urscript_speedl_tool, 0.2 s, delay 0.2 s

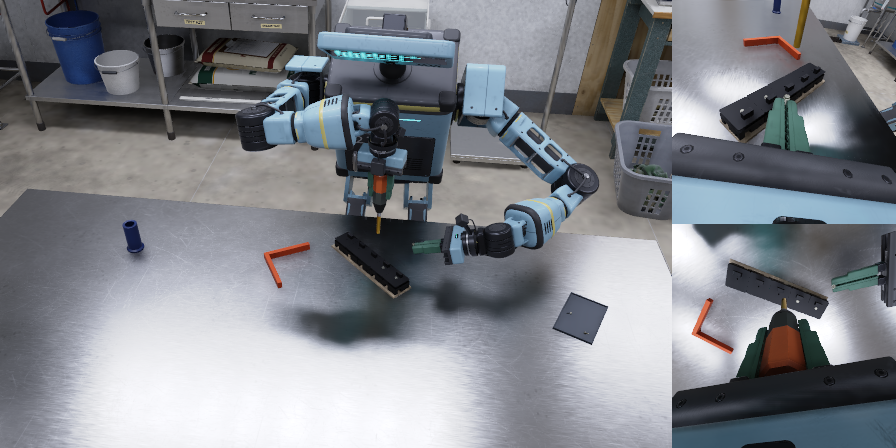R 111 883 1268, 0 100 0, 95 0 -32, 33. L 213 1037 1233, -93 30 22, 25 7 97, 2. Base. Camera 1133, 0 61 79, 100 0 0

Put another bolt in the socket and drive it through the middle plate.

speedl(in_tool([0.000, 0.000, 0.000, 0.00, 0.00, 0.00]), a=5) # right
rq_move(254) # right
speedl(in_tool([0.047, 0.004, 0.153, 0.00, 0.08, -0.10]), a=5) # left
rq_move(255) # left
set_base([0.000, 0.000, 0.00])
